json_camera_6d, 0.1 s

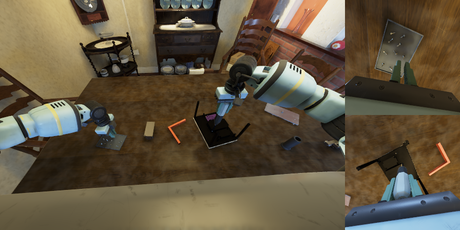R 239 -22 551, 0 64 77, -100 4 -4, 33. L -346 112 673, 0 65 76, 1 -76 65, 10. Base. Camera 629, 0 -64 -77
{"right": {"position": [0.239, -0.022, 0.551], "rotation": [0.060, 0.764, -0.643, -0.998, 0.044, -0.040], "gripper": 0.033}, "left": {"position": [-0.346, 0.112, 0.673], "rotation": [-1.000, -0.009, 0.009, 0.013, -0.762, 0.648], "gripper": 0.010}, "base": [0.000, 0.000, 0.000]}

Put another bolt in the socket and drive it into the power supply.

{"right": {"position": [0.239, -0.020, 0.553], "rotation": [0.060, 0.764, -0.642, -0.998, 0.045, -0.040], "gripper": 0.022}, "left": {"position": [-0.347, 0.113, 0.672], "rotation": [-1.000, -0.009, 0.009, 0.013, -0.762, 0.647], "gripper": 0.010}, "base": [0.000, 0.000, 0.000]}
